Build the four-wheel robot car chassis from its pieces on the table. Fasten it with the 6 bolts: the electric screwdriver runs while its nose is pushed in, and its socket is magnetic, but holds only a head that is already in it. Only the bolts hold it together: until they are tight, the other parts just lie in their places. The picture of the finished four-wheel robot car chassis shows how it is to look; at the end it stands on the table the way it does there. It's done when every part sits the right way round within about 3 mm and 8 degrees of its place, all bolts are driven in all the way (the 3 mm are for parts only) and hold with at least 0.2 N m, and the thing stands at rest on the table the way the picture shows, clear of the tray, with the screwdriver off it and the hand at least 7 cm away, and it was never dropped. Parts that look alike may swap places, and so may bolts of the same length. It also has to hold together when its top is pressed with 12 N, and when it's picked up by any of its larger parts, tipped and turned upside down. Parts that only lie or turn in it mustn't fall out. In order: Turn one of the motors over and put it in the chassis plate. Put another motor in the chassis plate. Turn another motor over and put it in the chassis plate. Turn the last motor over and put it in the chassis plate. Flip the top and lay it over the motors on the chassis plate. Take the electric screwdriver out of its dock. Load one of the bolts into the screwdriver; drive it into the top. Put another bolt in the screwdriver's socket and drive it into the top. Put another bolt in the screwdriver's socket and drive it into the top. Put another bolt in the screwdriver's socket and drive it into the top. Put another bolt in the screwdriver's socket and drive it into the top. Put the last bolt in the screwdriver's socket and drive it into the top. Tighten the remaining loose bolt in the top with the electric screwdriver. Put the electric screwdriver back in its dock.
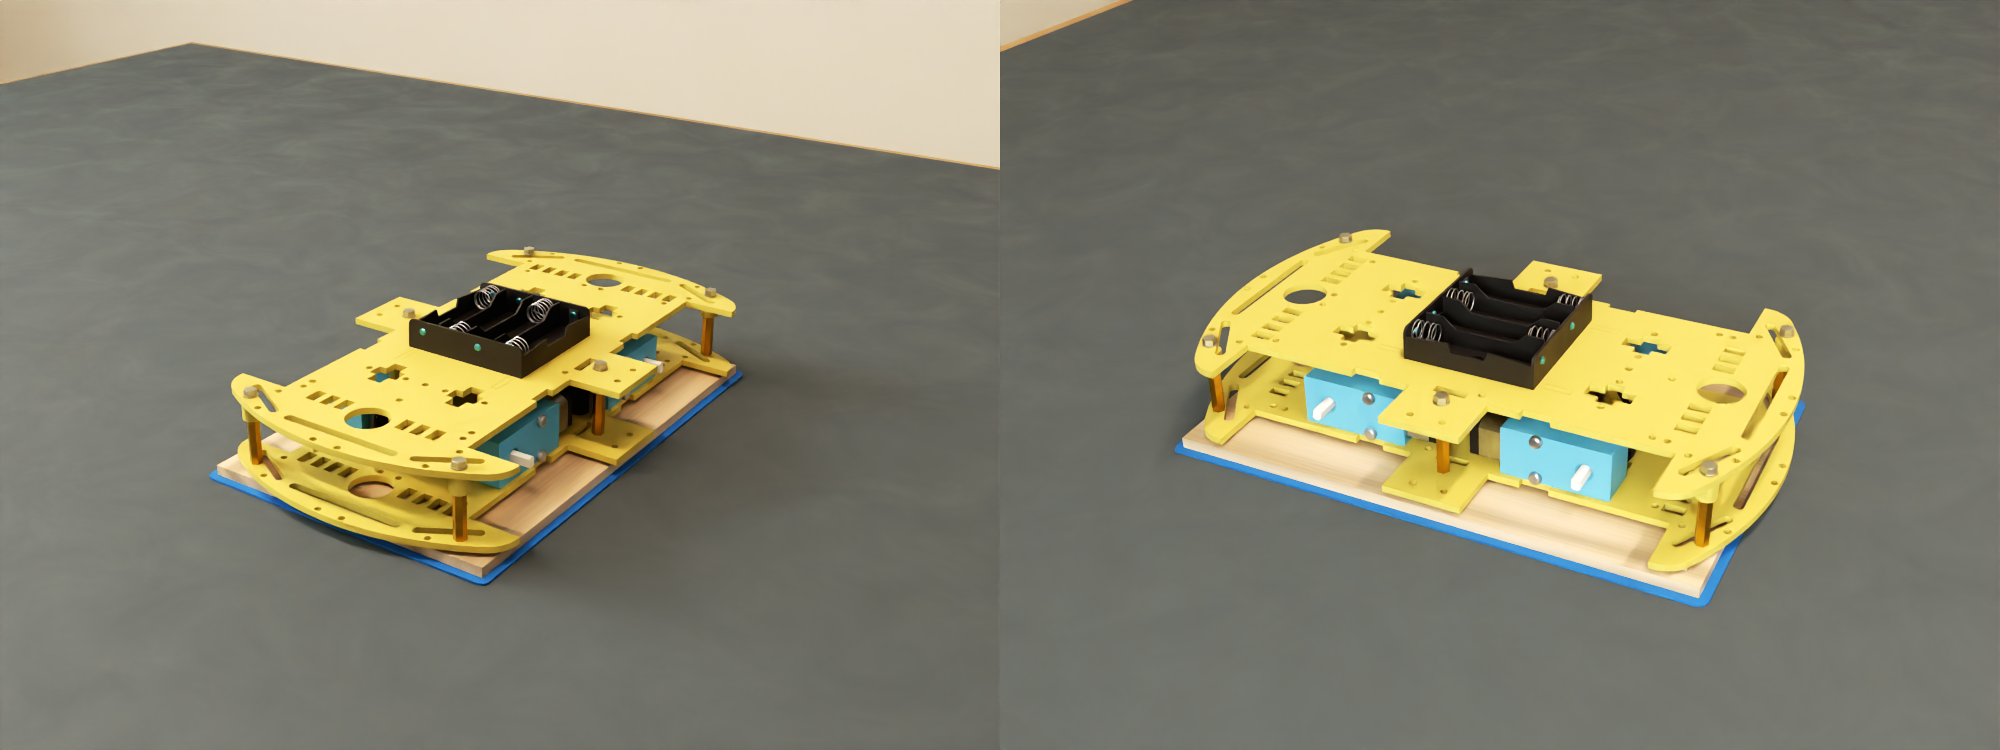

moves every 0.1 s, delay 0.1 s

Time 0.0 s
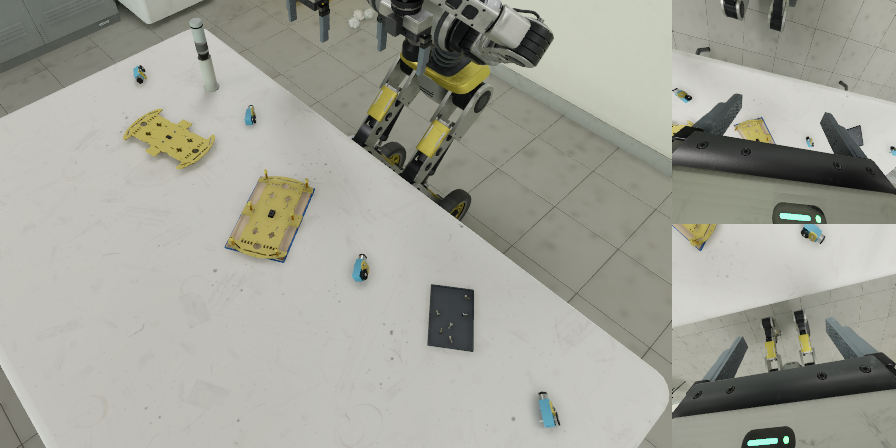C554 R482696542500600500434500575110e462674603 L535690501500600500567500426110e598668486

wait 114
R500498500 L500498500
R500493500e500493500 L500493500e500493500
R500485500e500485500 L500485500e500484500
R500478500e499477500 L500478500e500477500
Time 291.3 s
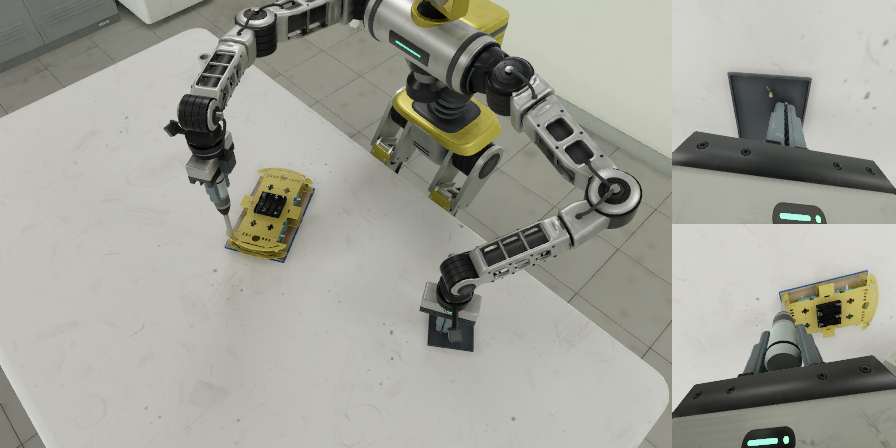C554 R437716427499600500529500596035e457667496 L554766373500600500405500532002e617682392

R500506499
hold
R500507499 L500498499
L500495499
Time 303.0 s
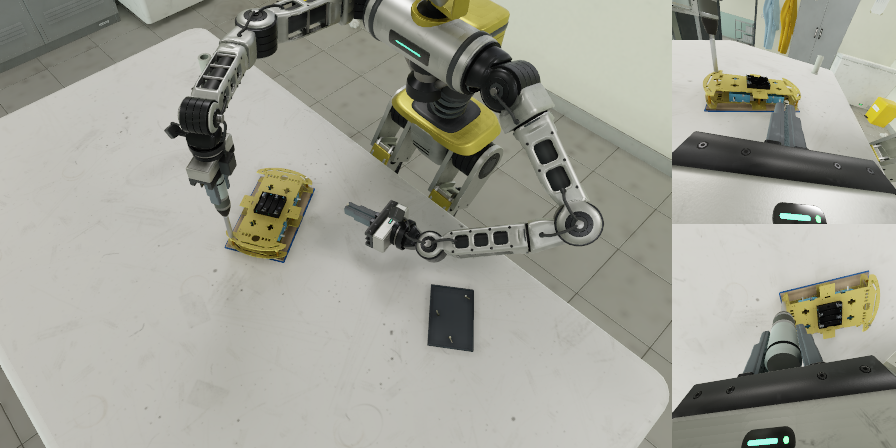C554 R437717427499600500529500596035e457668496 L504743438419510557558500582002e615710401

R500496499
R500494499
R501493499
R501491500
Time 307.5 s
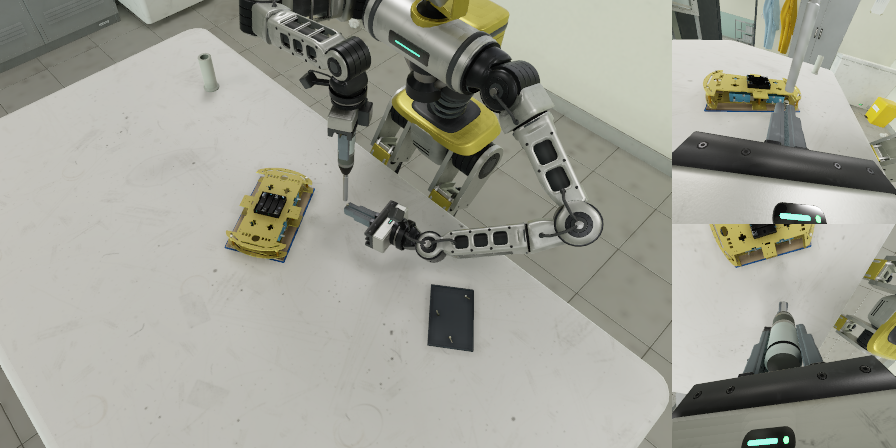C554 R504697438500600500529500596035e461655495 L504743438419510557558500582002e615710401

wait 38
R501499500
R503502498
R505506497
R504507497
R501506499
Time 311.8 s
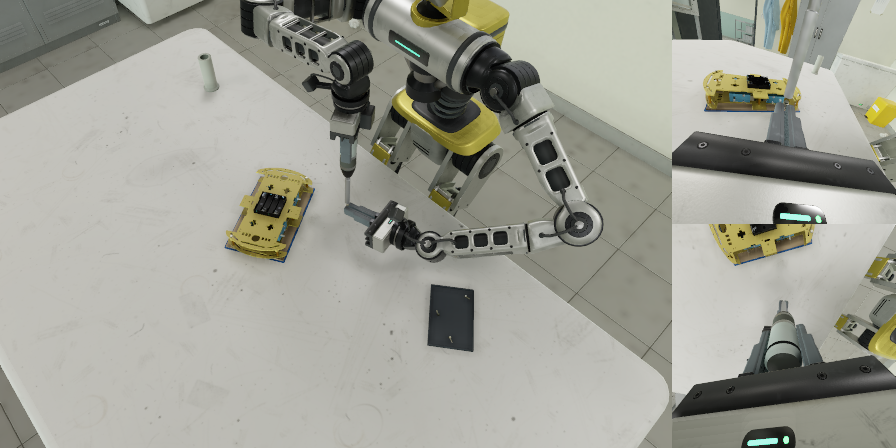C554 R505699437500600500529500596035e461655494 L504743438419510557558500582002e615710401

R500505500
R500505500
R500507500
R501508500 L500498500500500501500
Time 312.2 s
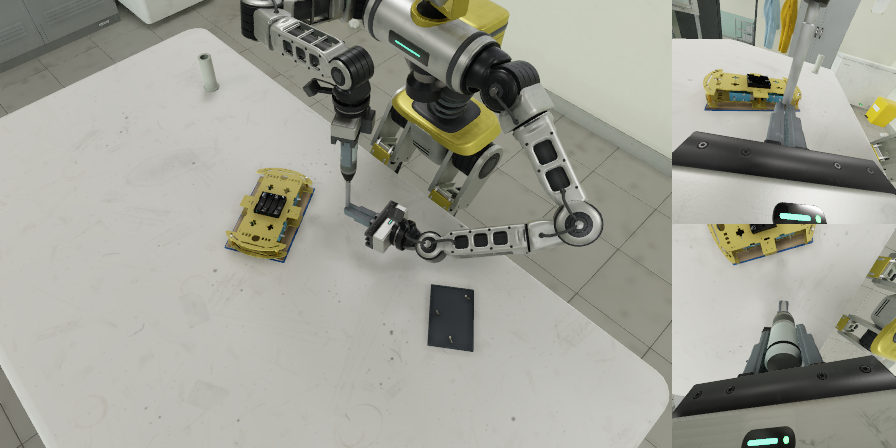C554 R505701437499600500529500596035e461657493 L504744438419510557558500582003e615710401

R500506500
R499504500
hold
R500503500
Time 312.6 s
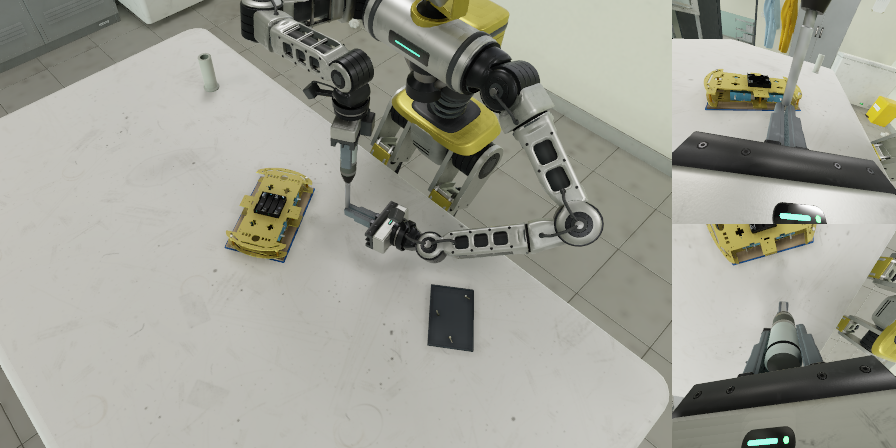C554 R505702437500600500529500596035e461657493 L504744438419510557558500582003e615710401

R501503500
L500498501
R501503501 L500497501
R501502501 L500498500
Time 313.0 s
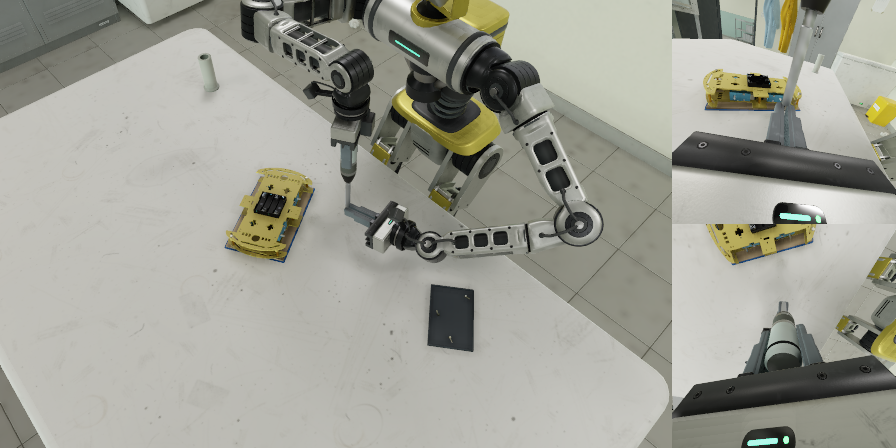C554 R505702437500600500529500596035e461657493 L504744438419510557558500582003e615710401

R500498501 L500498500
R500496500
L500498500
hold
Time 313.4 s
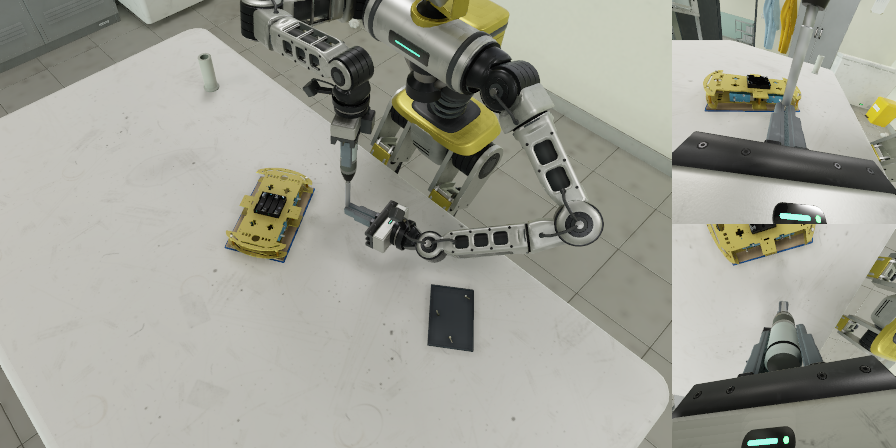C554 R505701438499600500529500596035e461657494 L504743438419510557558500582002e615710401

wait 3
L500500500500500500507
hold
R500501499
hold
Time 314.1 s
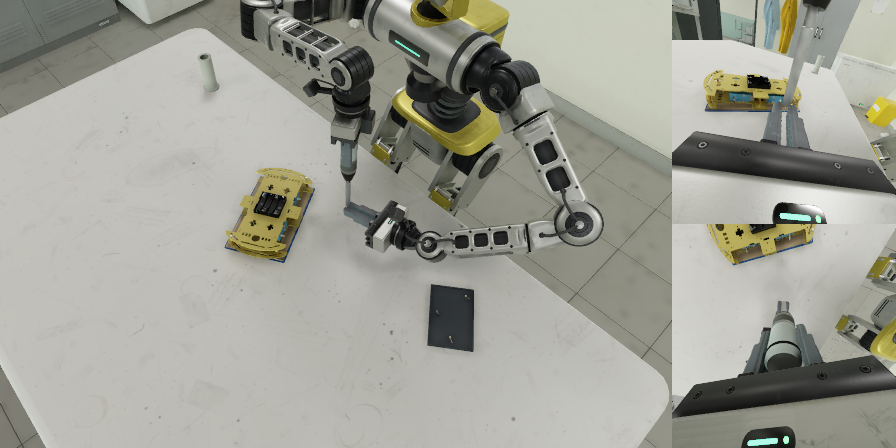C554 R505701438500600500529500596035e461657494 L504743438419510557558500582008e615710401

R500500500
hold
hold
hold
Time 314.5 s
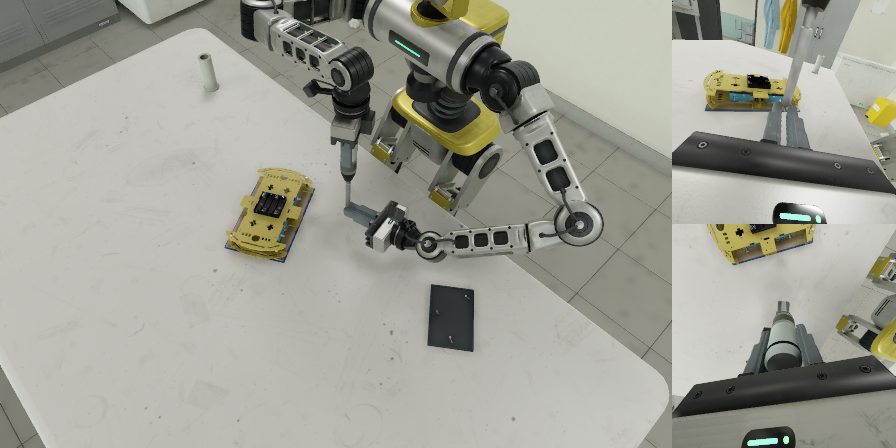C554 R505701437500600500529500596035e461657494 L504743438419510557558500582008e615710401

R500499500
R500496500
R499492500
R499488500
R499489500
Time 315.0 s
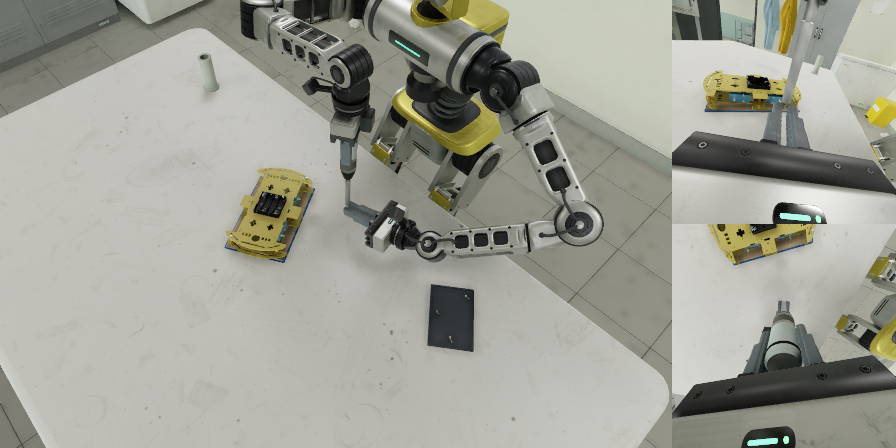C554 R505699437500600500529500596035e461656494 L504743438419509557558500582008e615710401

R500494500
hold
hold
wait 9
R499499499 L501500500
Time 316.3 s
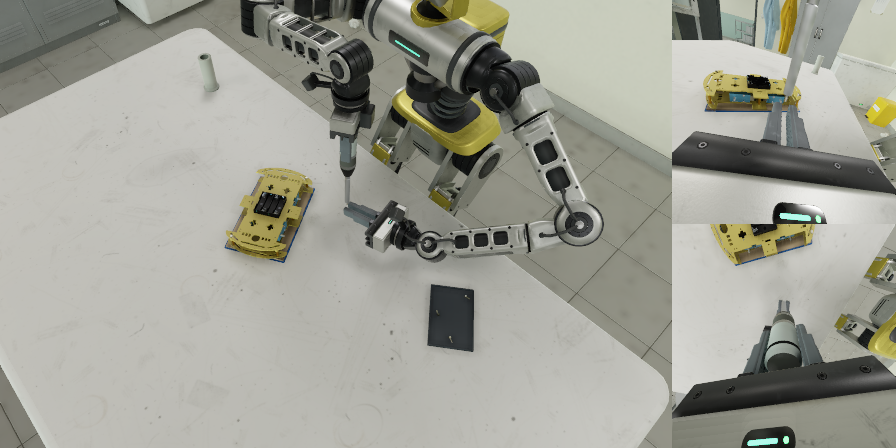C554 R505697437500600500529500596035e462655494 L504743438419510557558500582008e615710401

R494500497 L504500498
R487502494 L509500494499501499500
R477505490 L515500486496502497500
R468508486 L520502478492503494500
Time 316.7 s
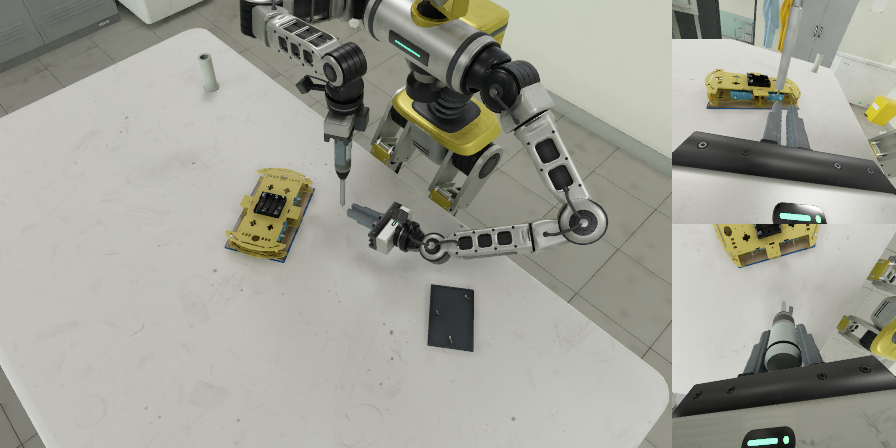C554 R499699435500600500529500596035e461656494 L508743435420513558559501581008e617707400

R459510481 L526505470488505490500
R454510478 L531507464484507487500
R453509477 L532507458480509485500
R455509478499500500500 L532508455478510483500
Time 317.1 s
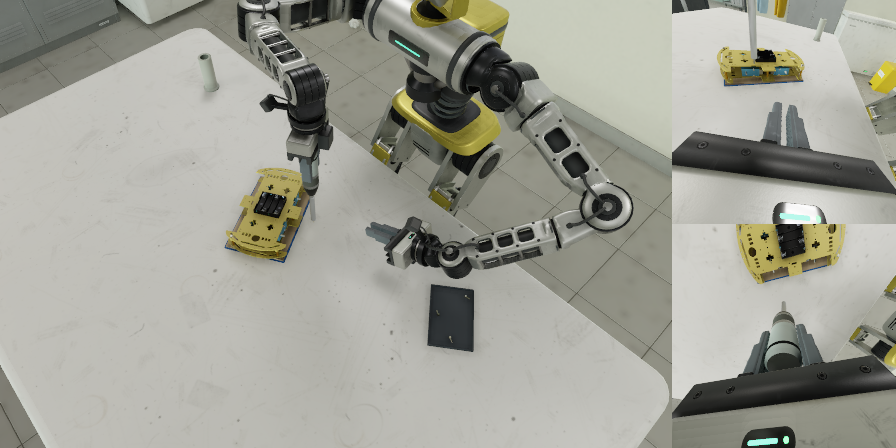C554 R483703428500600500530500596035e459659495 L518745422428535560565507575008e621695397

R460511481 L532509454478509482500
R466512484 L532509455478509482500
R476513488 L533509455477510482500
R485513492 L534509454477510482500
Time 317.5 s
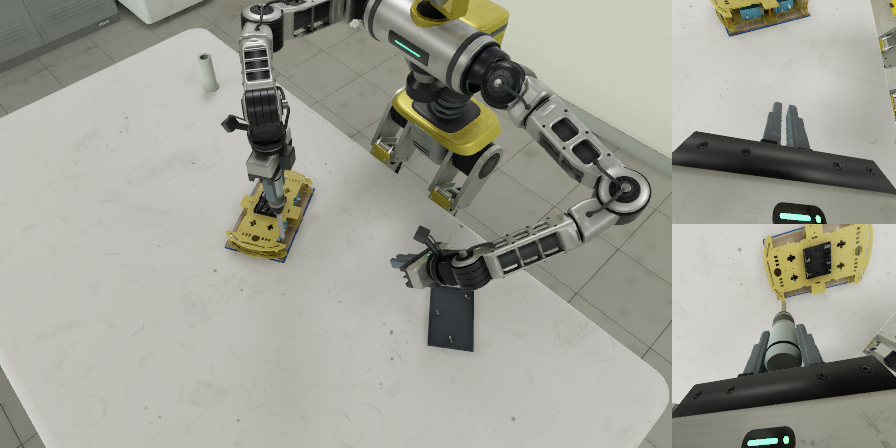C554 R466708420500600500530500596035e461662492 L532749402449570550578512562008e623685395

R494511496 L535508452477510483500
R499507499 L535507451478510483500
L534506451478510482500
L531505454478509483500
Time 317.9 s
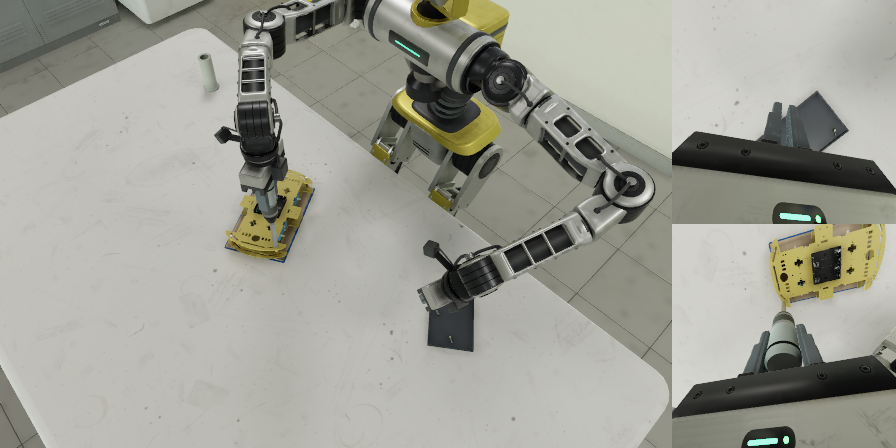C554 R463713419500600499529501596035e462665491 L548752378480595524589508544008e623683395

L527507460481508485500
L522510468485507488500
L514514478489506492500
L508514488493504495500
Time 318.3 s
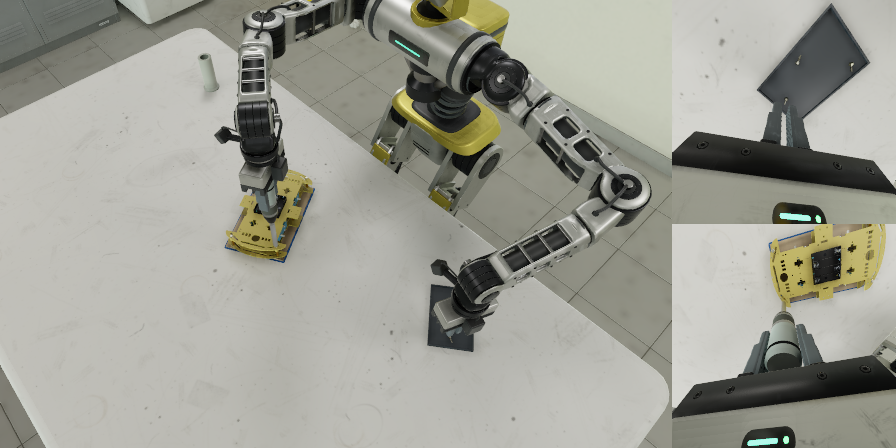C554 R463713419500600499529501596035e462665491 L557755364497600503594502535008e622683394

L504512495
L502508498
L500504500
hold
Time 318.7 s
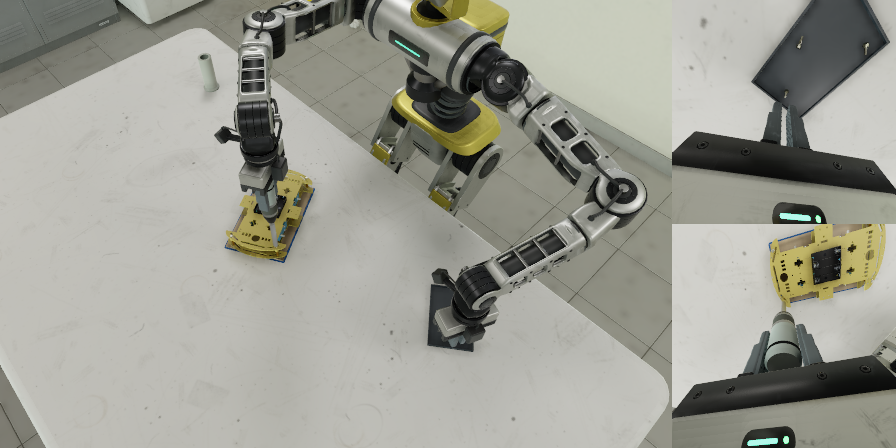C554 R463713419500600499529501596035e462665491 L559760362500600499594500533008e620685394

hold
hold
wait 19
L498503505500499500500
L496507511500498500500
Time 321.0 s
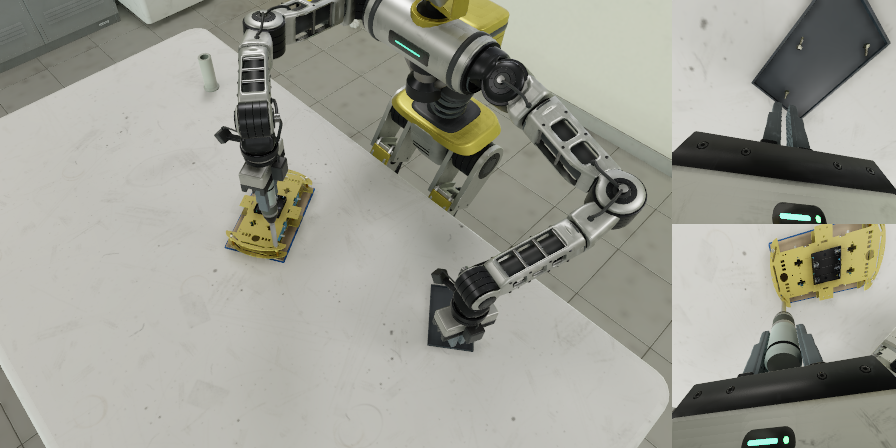C554 R463713419500600499529501596035e462665491 L558760362500600499594500533008e620685394

L495509512500497500500
L497508510
L498508507
L500507503500500500497
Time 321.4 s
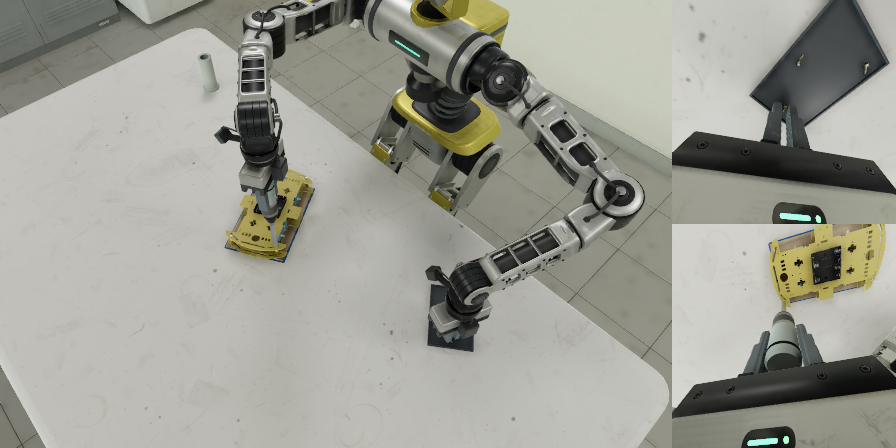C554 R463713419500600499529501596035e462665491 L557763367500600499593500536008e620686394

L500505500
L500503499
L500503500
hold
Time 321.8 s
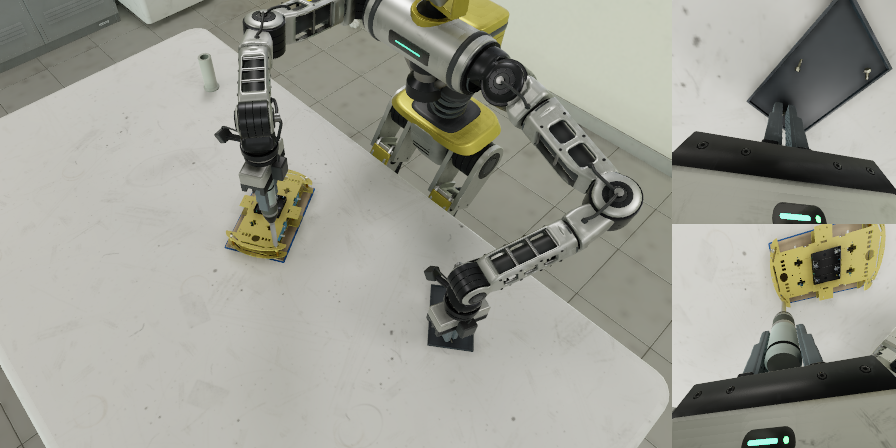C554 R463712419500600499529501596035e462665491 L557765367500600499593500536006e620687394

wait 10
L500502500
L501500500
L502498503
L504498512
L505500518
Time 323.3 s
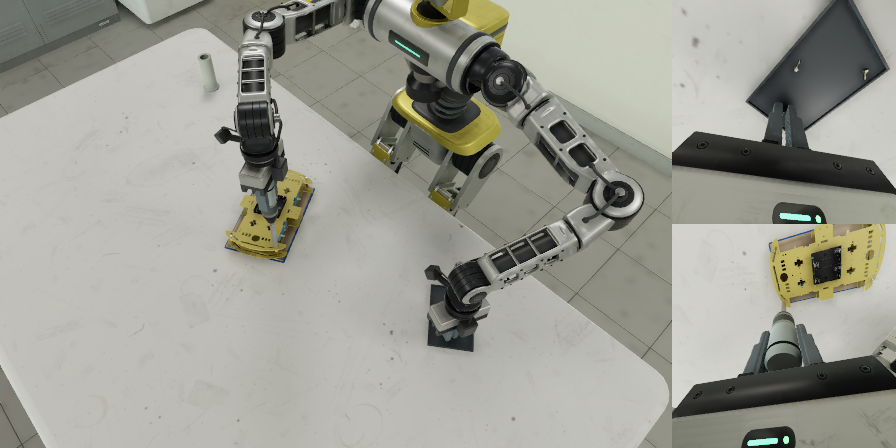C554 R463713419500600499529500596035e462665491 L557764368500600499593500536006e620687394

L504502513
L501503505500499500503
hold
hold
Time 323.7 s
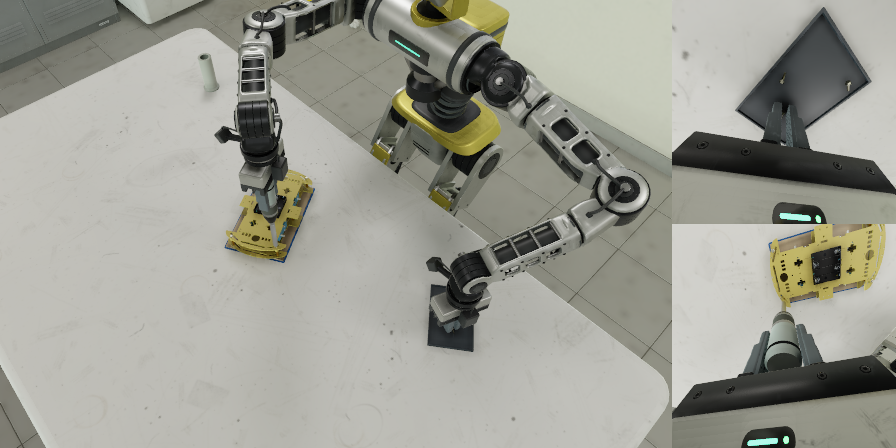C554 R463712419500600499529501596035e462665491 L558765373500600499593500537009e622685395

L500500501
L500500501
hold
hold
hold
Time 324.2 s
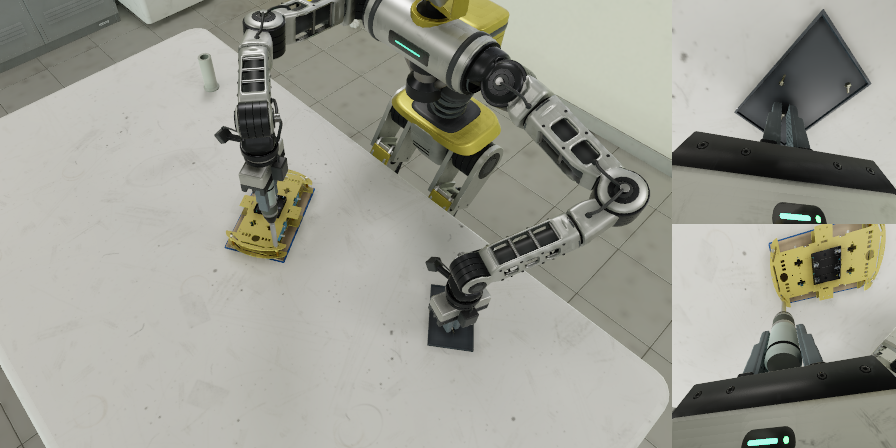C554 R463713419500600499529501596035e462665491 L558765373500600499593500537009e622685395

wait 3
L500497499
L500493498
L503488494
L506485487
L507488486
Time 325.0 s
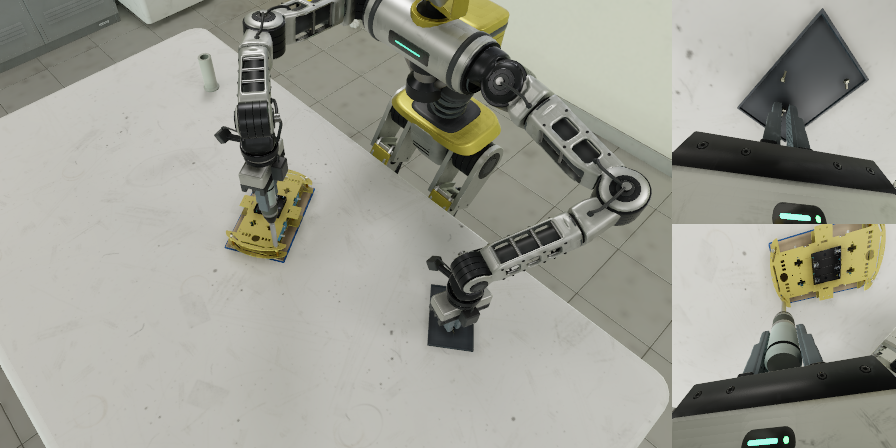C554 R463713419500600499529501596035e462665491 L559763372500600499593500537009e623684395

L504494493
hold
hold
hold
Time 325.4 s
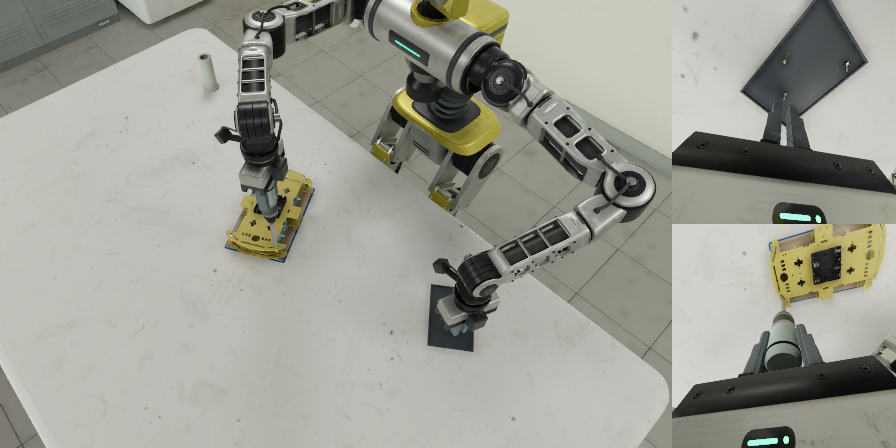C554 R463713419500600499529501596035e462665491 L560759368500600499593500537009e624682395

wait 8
L500501500
R500500501 L499508501500501500500
L499514502
R500500501 L499514502
R500500501 L500510501
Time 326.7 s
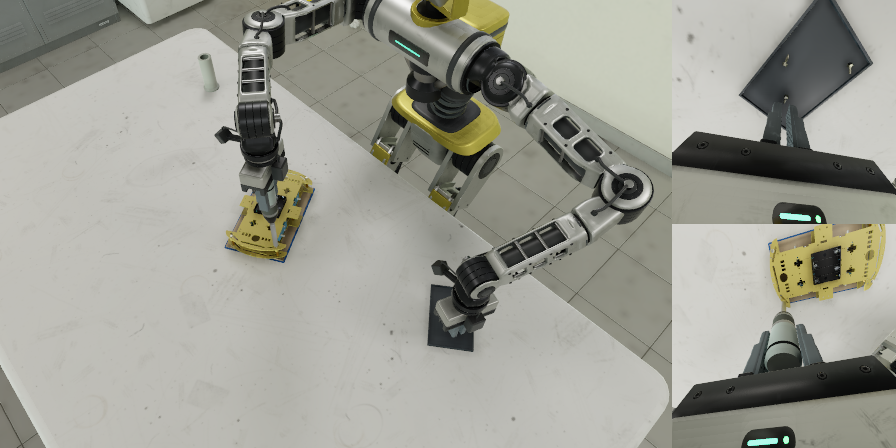C554 R463713419500600499529501596035e462665491 L560762368500600499593500536009e623684395

R500502501 L500506501
R500504500 L500504500
R500503500 L500502500
L500501500
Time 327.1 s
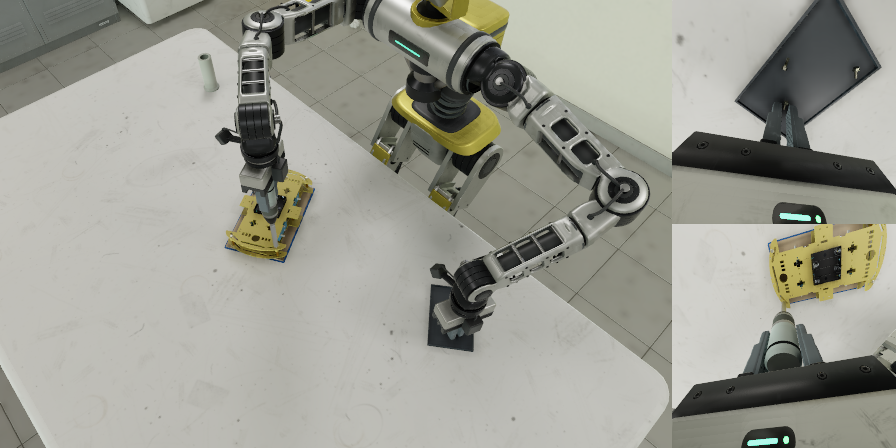C554 R463714419500600499530501596035e461666491 L560766369500600499593500536009e622685395

hold
L500501500500500500497
hold
hold
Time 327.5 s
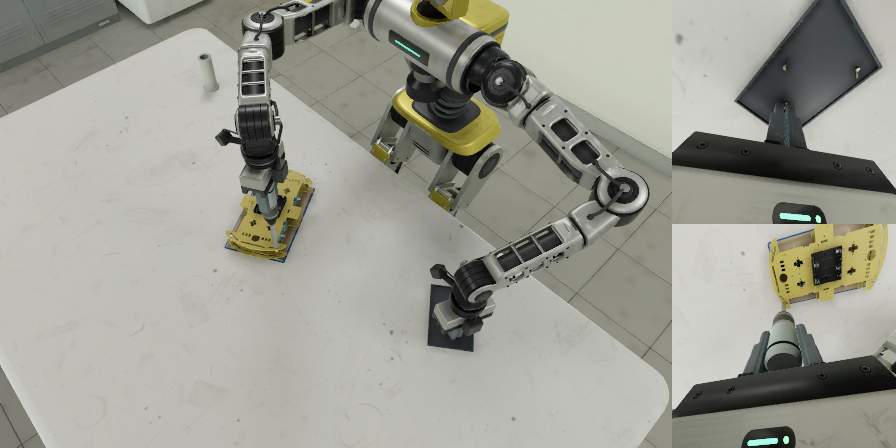C554 R463714419500600499529501596035e461666491 L560766369500600499593500536002e622685395

L500501500500500500497
hold
hold
L500501500500500500507
hold
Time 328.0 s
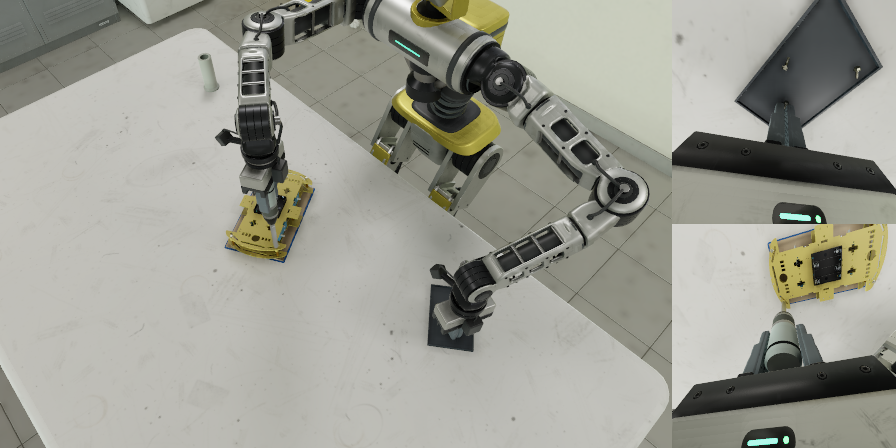C554 R463714419500600499529501596035e461666491 L560766369500600499593500536002e622685395

hold
hold
L500501500500500500507
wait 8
R500500500
R500502500
R500505500
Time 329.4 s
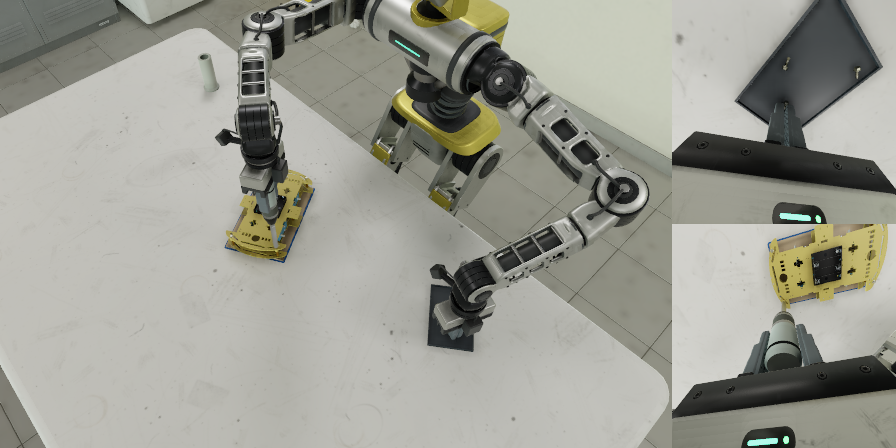C554 R463715419500600499529501596035e461666491 L560766369500600499593500536002e622685395

R500507500
R500509500
R500508500
R500507500
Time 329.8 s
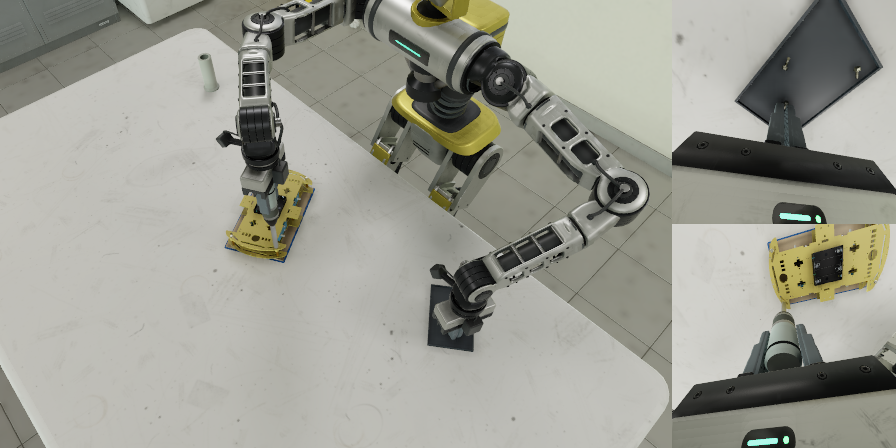C554 R463716419500600499529501596035e461667491 L560766369500600499593500536002e622685395

hold
hold
hold
hold
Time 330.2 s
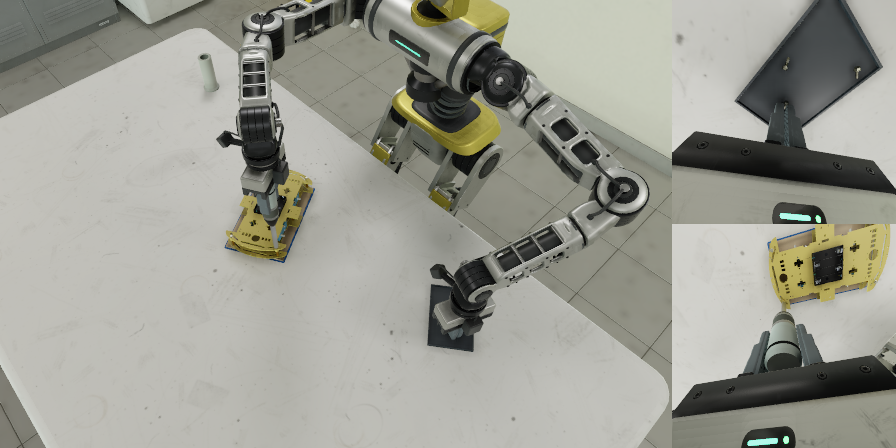C554 R464716419500600499529501596035e461667491 L560766369500600499593500536002e622685395

hold
R500507500
L500498500
L500494500
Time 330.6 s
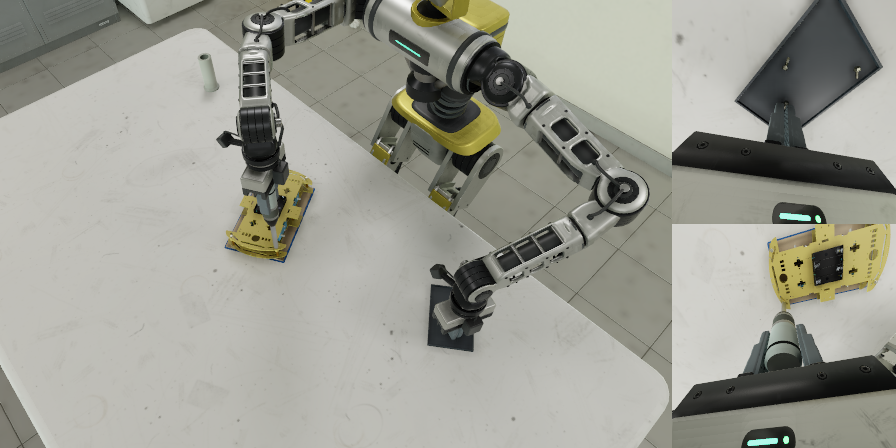C554 R464716419500600499529501596035e461667491 L560766369500600499593500536002e622685395

L500488499
R500507500 L500483499
L499480501501500500500
L496479505503499502500
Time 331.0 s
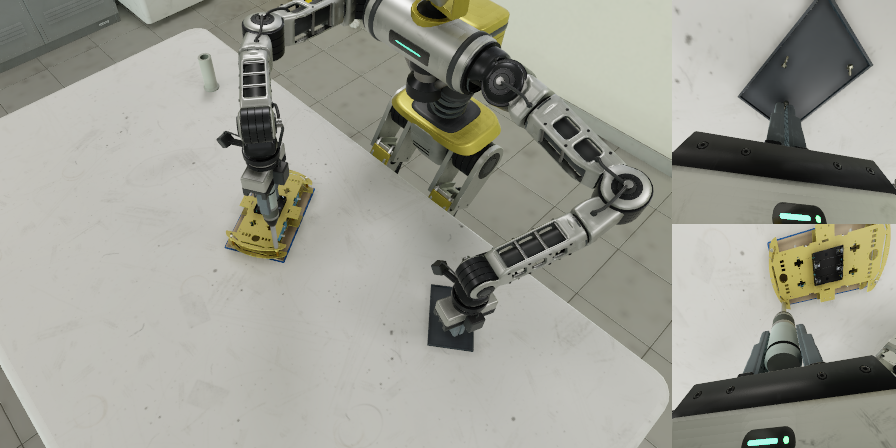C554 R464716419499600499529501596035e461667491 L560761369500600499593500536002e623683395

L490481512506498505500
R499507500 L483486521510496507500
L475491531514494511500
L469495538518493514500
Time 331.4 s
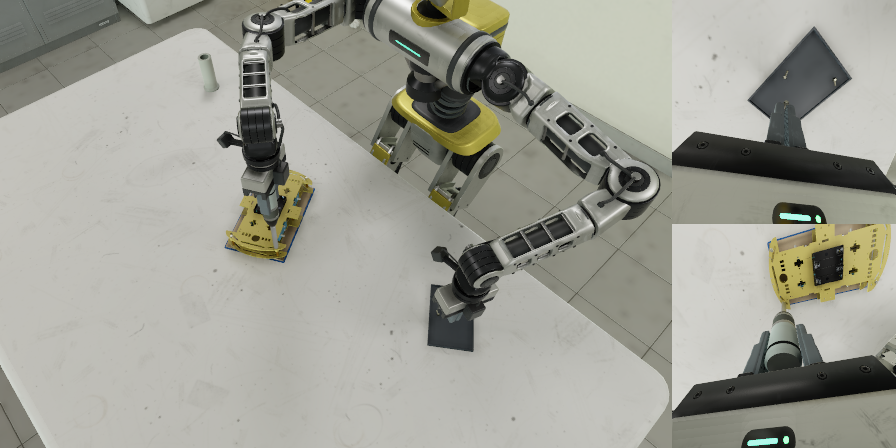C554 R464716419499600499529501596035e461667491 L556753374494600508592503539002e625681396

R500507500 L465496542520492516500
L462495543521491517500
L461495543521491517500
L461495543521492518500
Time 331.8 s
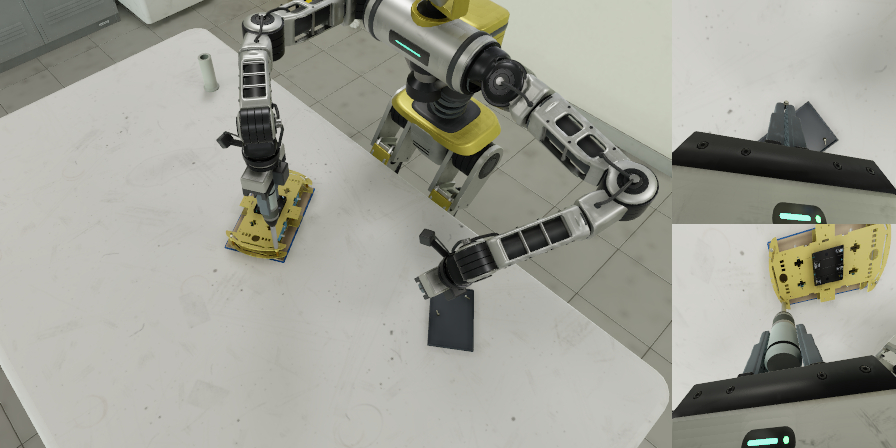C554 R464716419500600499529501596035e461667491 L542751392470590533585509551002e624682396

L462494543521492518500
L464493543521491517500e495510498
L465492542521491517500
L465492541521491517500
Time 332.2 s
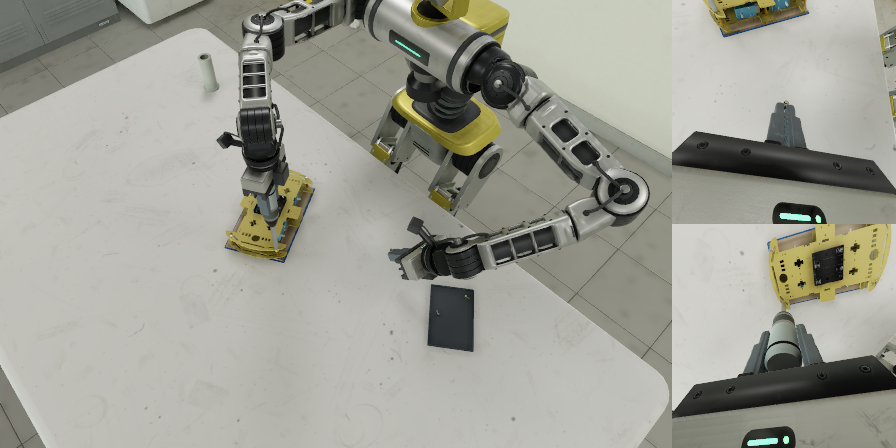C554 R464716419500600499529501596035e461668491 L525748413442562554574511566002e622688395

L465493540521492517500
R500507500 L465493539521492517500
L469494534518492515500
L475496527515493513500
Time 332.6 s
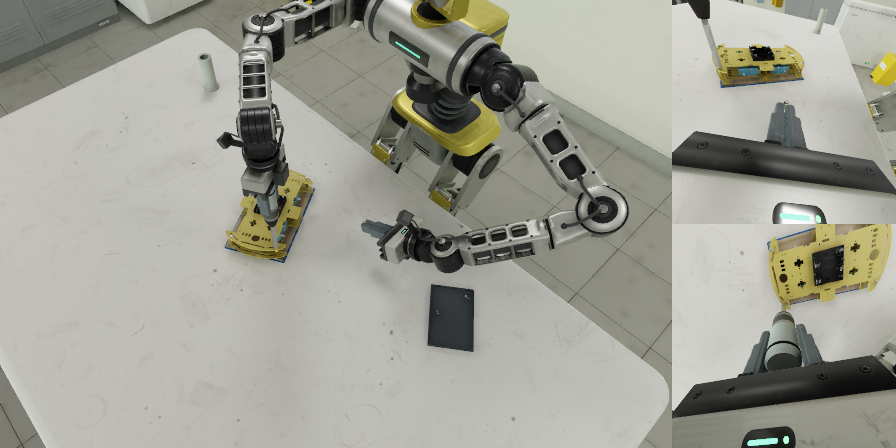C554 R464717419500600499529501596035e461668491 L512745429426531560565506576002e618698396

L483497519511495509500
L490498512507497506500
hold
R500507500 L499500501
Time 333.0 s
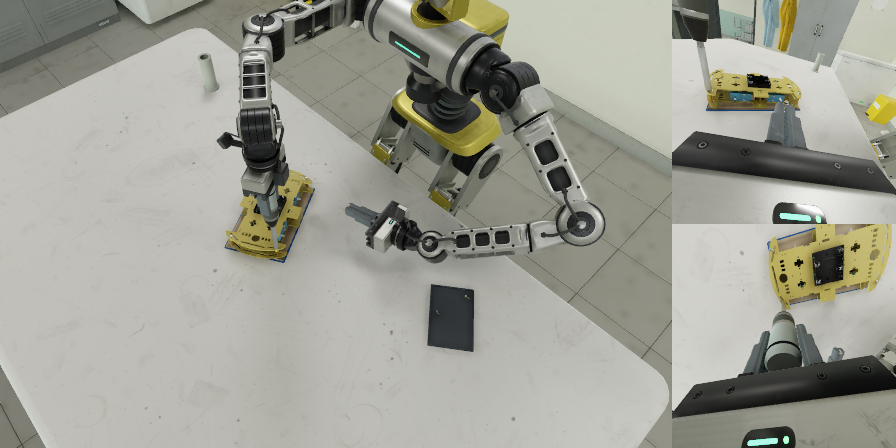C554 R464717419500600499529501596035e461668491 L504743438419510558558501582002e616711401

hold
hold
hold
R500507500
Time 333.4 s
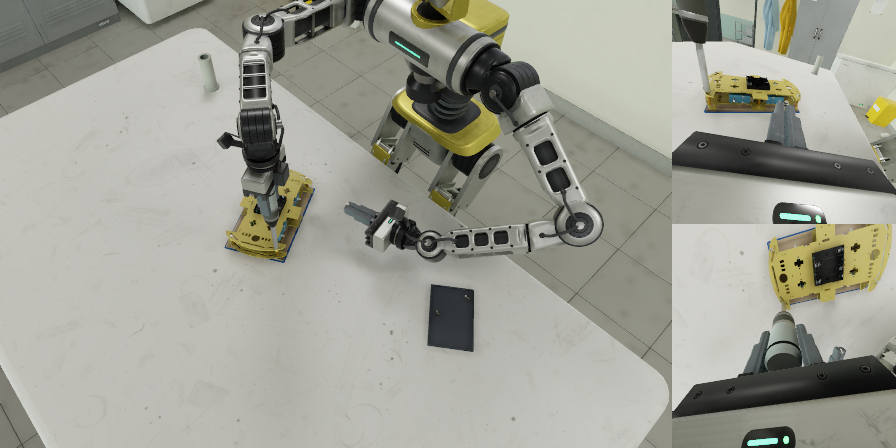C554 R464717419499600499529501596035e461668491 L504743438419509557558501582002e615712401

hold
hold
hold
R500508500
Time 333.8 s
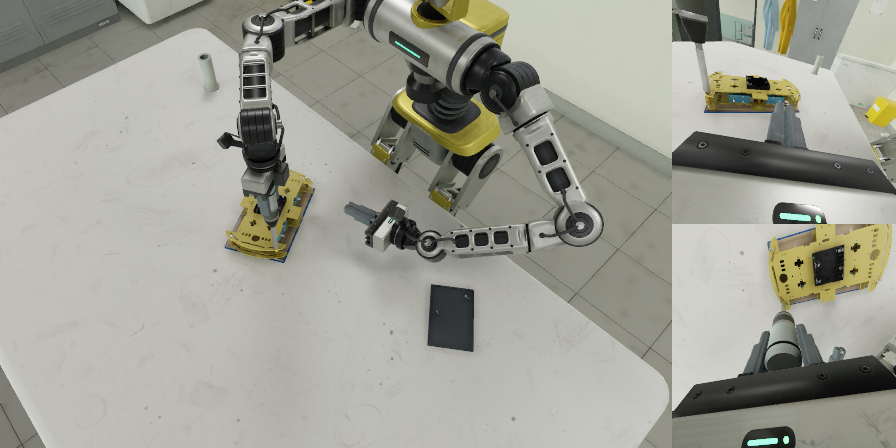C554 R464717419499600499529501596035e461668491 L504743438419509558558501582002e615712401

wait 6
R499506500
R499504500
R500500500
R501496500
R501495499
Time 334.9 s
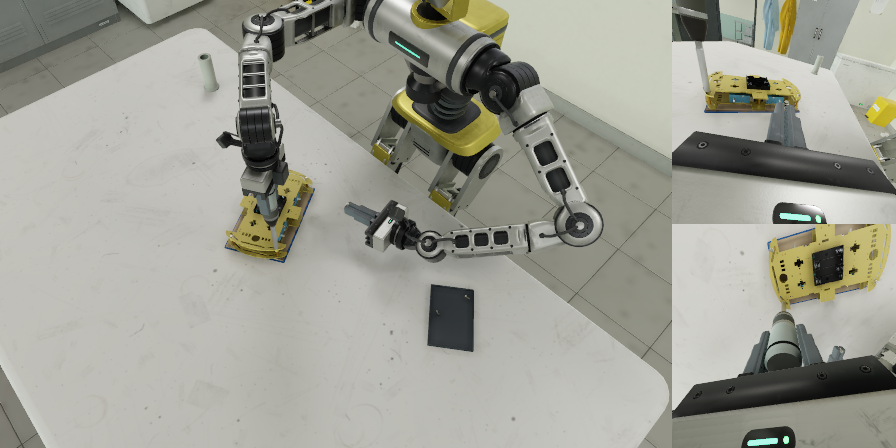C554 R463716419500600499529501596035e461667491 L504743438419509558558501582002e615712401

R500493499
R500492500
hold
hold
